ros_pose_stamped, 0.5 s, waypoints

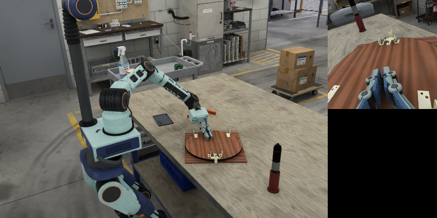R 505 -41 798, -17 -91 -37, -98 18 0, 6. Base. Camera -314 -1274 1635, 38 83 -41, 90 -44 -6
pose: {position: {x: 0.5049, y: -0.0410, z: 0.7977}, orientation: {x: 0.531, y: -0.636, z: 0.359, w: 0.430}}
gripper: {position: 0.0065}
base: {forward: 0.0000, left: 0.0000, turn_left: 0.000}

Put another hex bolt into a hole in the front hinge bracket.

pose: {position: {x: 0.5076, y: -0.0423, z: 0.8048}, orientation: {x: 0.521, y: -0.659, z: 0.361, w: 0.405}}
gripper: {position: 0.0070}
